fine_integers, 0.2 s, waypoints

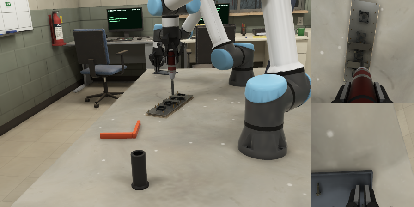R 609 -711 34, 11 -4 -99, 92 -38 12, 6. L 411 -49 213, 0 -1 -100, 98 -18 0, 36. Camera 209 1367 463, 19 -93 -31, -98 -18 -5
60898,-71131,3376,25240,16949,1046,599,41055,-4875,21265,24038,20131,-45,3616

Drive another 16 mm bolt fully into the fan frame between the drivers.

60896,-71137,3433,25239,16948,1046,800,41055,-4874,21324,24036,20131,-45,2668
